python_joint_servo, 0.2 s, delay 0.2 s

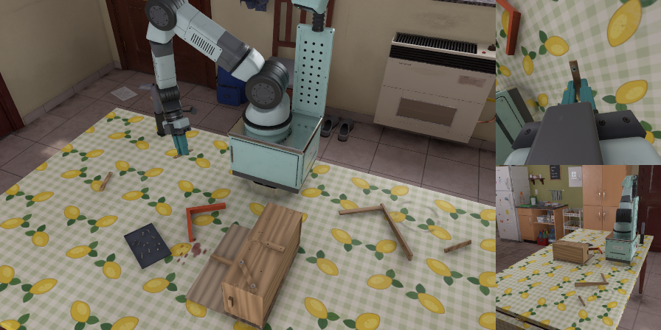R joints 81 50 -10 123 44 36 -121, 63 -341 829, 27 32 -91, -12 -92 -37, 12. Camera 1009 379 1735, -69 -33 -64, -42 91 -2
arm.servo_j([1.414, 0.880, -0.176, 2.140, 0.768, 0.622, -2.120])
arm.gripper.move(0.012)

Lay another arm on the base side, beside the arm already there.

arm.servo_j([1.462, 0.939, -0.142, 2.027, 0.705, 0.941, -2.060])
arm.gripper.move(0.008)
